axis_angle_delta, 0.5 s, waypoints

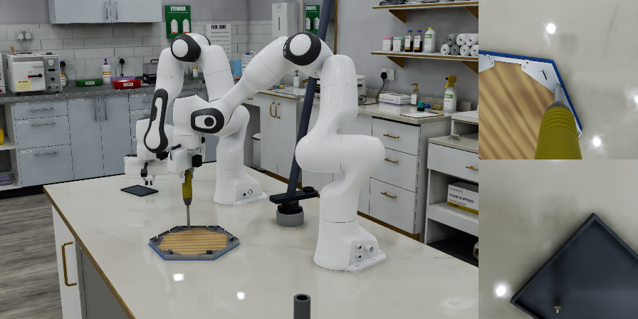R 317 -639 45, 0 0 -100, 87 -49 0, 11. L 354 -108 196, 2 -3 -100, -79 -61 0, 34. Camera 1062 1658 707, -45 -86 -23, -89 46 -2

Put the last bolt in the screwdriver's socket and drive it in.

right position: 0.0 0.0 0.0; rotation: 0.69 0.01 0.72 0.6
left position: 0.0 0.0 -0.6; rotation: 0.24 -0.21 -0.95 0.6; gripper: 2.7
